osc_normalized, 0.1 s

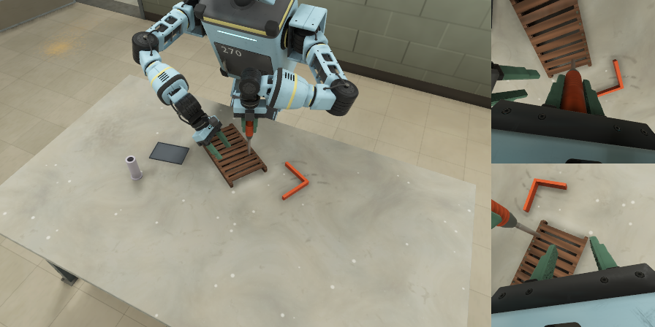R 535 126 165, 0 61 -79, 100 0 0, 56. L 443 191 223, 1 0 -100, -42 91 0, 29. Base. Camera 1284 580 1118, -58 -28 -76, -43 90 0

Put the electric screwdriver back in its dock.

[0.000, 0.000, 0.000, 0.000, 0.000, 0.000, -0.02, 0.000, 0.000, 0.000, 0.000, 0.000, 0.000, 1.00, 0.031, -0.095, 0.000]
